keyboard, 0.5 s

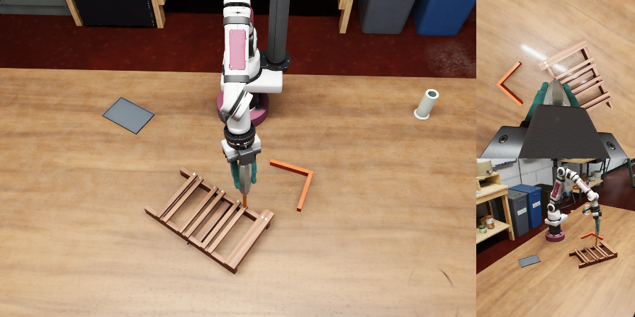R -5 897 522, 6 98 -19, -94 -1 -35, 30. Camera 1084, -2 84 55, 100 3 0

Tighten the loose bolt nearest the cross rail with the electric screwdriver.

> a17 r3 s6 i2 l7 x30
